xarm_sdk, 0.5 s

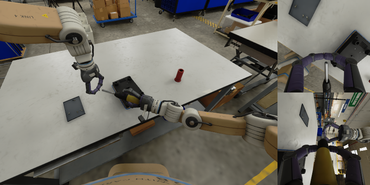R 424 77 162, 37 93 -1, -1 2 100, 23, tips 0 -22 130, 0 18 131. L 468 204 150, 0 0 -100, 93 -37 0, 0, tips 0 7 129, 0 -7 129. Base. Head 0 50. Camera 102 0 576, 64 0 -77, 0 -100 0
right.set_servo_cartesian([424.4, 76.7, 162.1, 90.7, 1.0, 158.1])
right.set_gripper_position(155)
right.move_thumb(0.0, -21.7, 129.7)
right.move_index(0.0, 17.9, 130.5)
left.set_servo_cartesian([468.4, 204.1, 150.4, 180.0, 0.1, 68.4])
left.set_gripper_position(0)
left.move_thumb(0.0, 6.8, 128.8)
left.move_index(0.0, -6.6, 129.3)
base.move(0.0, 0.0, 0.0)
head.move(0.1, 50.0)

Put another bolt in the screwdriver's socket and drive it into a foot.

right.set_servo_cartesian([424.4, 76.5, 162.5, 90.7, 1.0, 158.1])
right.set_gripper_position(56)
right.move_thumb(0.0, -1.8, 116.9)
right.move_index(0.0, -11.1, 111.4)
left.set_servo_cartesian([469.1, 190.1, 152.0, 181.9, 0.1, 68.5])
left.move_thumb(0.0, -0.4, 125.8)
left.move_index(0.0, 12.4, 111.3)
base.move(-0.1, 0.0, 0.0)
